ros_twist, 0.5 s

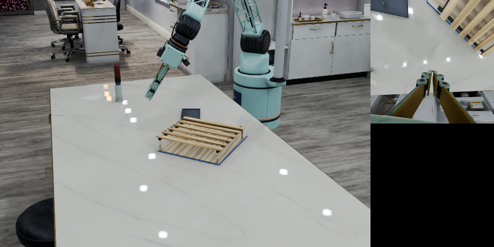R 761 485 181, 50 -11 -86, 26 96 3, 5. Base. Camera 1115 2313 786, -25 -89 -38, -96 28 -1

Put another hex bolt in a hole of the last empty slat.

twist: {linear: {x: 0.053, y: 0.195, z: 0.010}, angular: {x: 0.16, y: 0.50, z: 0.00}}
gripper: {position: 0.000}
cmd_vel: {linear: {x: 0.000, y: 0.000}, angular: {z: 0.000}}
